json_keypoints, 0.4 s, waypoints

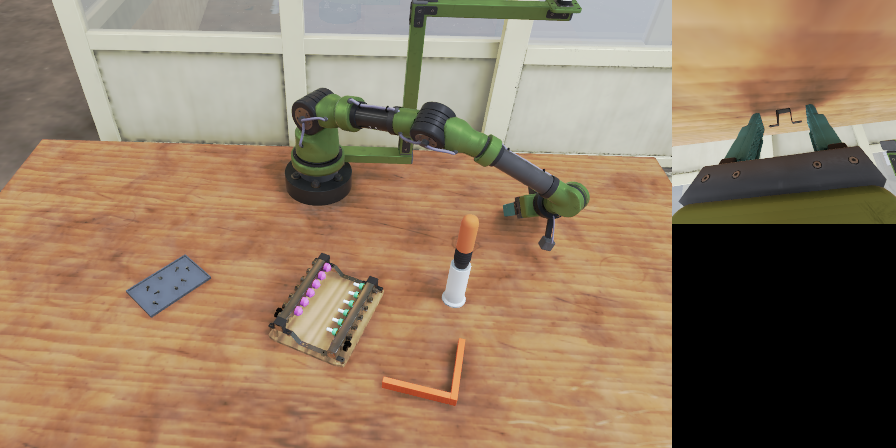R 93 493 21, -69 -15 -71, 22 -98 0, 60. Camera 1109 109 884, -74 -4 -68, -6 100 0
{"arm": {"points": [175.6, 511.4, 106.7, 84.6, 532.2, 21.4, 101.8, 454.4, 21.2]}}

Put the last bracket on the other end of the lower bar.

{"arm": {"points": [175.3, 510.6, 106.7, 87.2, 519.5, 21.4, 98.3, 466.9, 21.3]}}
